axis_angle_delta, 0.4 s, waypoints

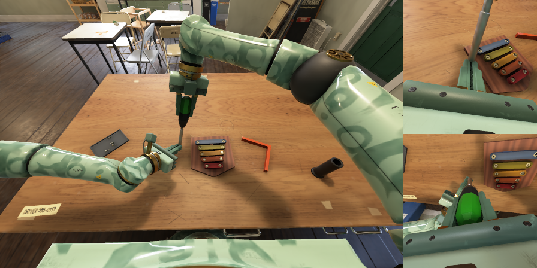R 504 53 221, -29 20 -94, 14 -96 -25, 34. L 449 90 77, 71 -49 -50, -57 -82 0, 3. Base. Camera 166 -1 543, 60 -1 -80, -1 -100 0

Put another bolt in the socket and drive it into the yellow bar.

right position: -0.1 0.0 0.0; rotation: 0.64 0.76 -0.09 0.4; gripper: 0.0
left position: 0.1 0.0 0.0; gripper: 1.7
